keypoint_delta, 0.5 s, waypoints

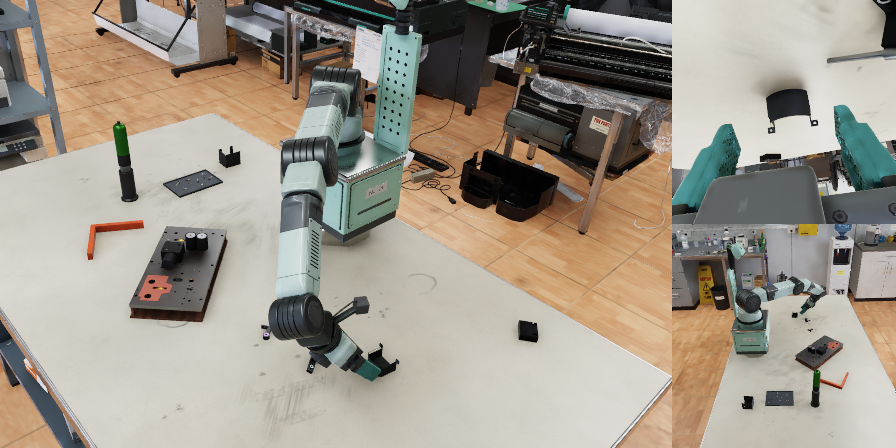R 87 872 871, 53 77 36, -56 0 83, 81. Camera 933, 3 54 84, 100 -5 0

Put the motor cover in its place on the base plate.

R504505503500500500500500500
